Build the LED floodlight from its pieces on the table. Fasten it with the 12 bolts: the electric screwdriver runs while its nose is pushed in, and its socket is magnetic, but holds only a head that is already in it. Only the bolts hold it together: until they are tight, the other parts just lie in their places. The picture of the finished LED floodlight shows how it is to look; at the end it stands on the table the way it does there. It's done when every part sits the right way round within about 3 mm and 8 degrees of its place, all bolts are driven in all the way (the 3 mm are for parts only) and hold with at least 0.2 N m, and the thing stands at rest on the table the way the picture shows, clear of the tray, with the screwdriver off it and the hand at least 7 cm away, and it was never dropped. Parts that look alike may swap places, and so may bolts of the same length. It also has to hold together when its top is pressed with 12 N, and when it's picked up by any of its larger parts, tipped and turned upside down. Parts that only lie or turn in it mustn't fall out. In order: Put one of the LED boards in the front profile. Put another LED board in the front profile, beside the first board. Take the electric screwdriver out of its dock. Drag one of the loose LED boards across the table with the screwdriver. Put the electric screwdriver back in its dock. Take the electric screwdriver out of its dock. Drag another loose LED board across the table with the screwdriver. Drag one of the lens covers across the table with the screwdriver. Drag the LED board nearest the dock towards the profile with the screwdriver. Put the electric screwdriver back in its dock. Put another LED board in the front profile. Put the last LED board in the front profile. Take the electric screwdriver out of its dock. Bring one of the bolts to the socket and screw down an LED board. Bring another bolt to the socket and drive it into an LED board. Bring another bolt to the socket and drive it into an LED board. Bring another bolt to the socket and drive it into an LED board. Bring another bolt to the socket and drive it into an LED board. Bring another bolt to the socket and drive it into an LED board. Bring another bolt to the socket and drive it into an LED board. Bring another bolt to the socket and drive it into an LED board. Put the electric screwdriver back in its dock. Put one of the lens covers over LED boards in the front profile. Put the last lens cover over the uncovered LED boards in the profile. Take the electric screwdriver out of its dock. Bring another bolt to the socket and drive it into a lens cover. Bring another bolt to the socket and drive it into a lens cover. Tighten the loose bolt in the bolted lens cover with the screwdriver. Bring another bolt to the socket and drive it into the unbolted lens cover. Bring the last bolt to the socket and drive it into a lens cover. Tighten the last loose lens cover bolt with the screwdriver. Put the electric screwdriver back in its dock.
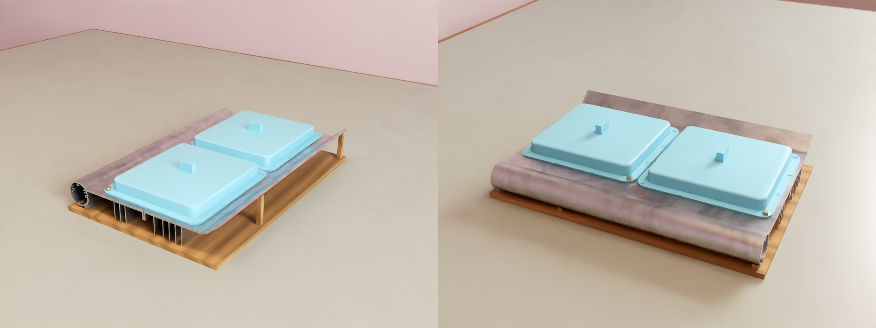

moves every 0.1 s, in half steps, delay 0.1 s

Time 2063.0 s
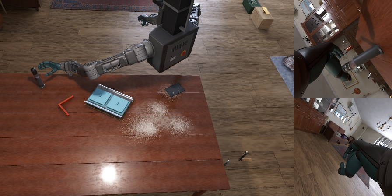C553 R512819711473591532441458569008t518530606i518564608m507543574r490540566e626754676 L328820535428500431569500428075t515498625i521408626m504408626r487407622e434769498

hold
hold
hold
hold
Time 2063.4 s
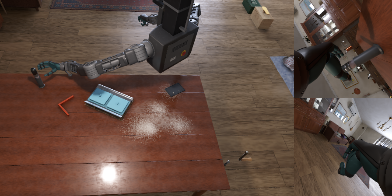C553 R512819711473591532441458569008t518530606i518564608m507543574r490540566e626754676 L328820535428500431569500428075t515498625i521408626m504408626r487407622e434768498

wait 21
L494500494
L482498483
L470498473501500502500
L463498465
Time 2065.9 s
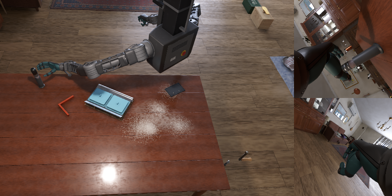C553 R512819711473591532441458569008t518530606i518564608m507543574r490540566e626754676 L326820533428500431569500428075t515498625i521408626m504408626r487407622e434768498

L460500465
L459498463
L460498465
L464500467
